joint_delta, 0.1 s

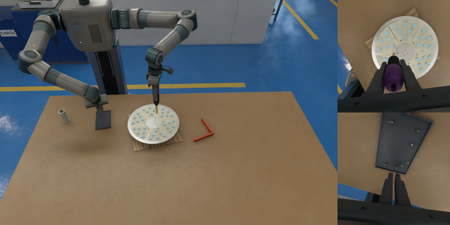R joints 91 0 -117 81 120 -75 -125, 479 62 46, -43 -9 -90, 26 -97 -2, 6. L joints 116 63 -117 105 100 -83 -64, 563 426 224, 0 -1 -100, 98 -21 0, 35. Torso joints 685. Base. Camera 1496 468 1109, -67 2 -74, 3 100 0

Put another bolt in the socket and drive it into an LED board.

R480488485472505489493502 L483509493504483517497465 T507 B500500500
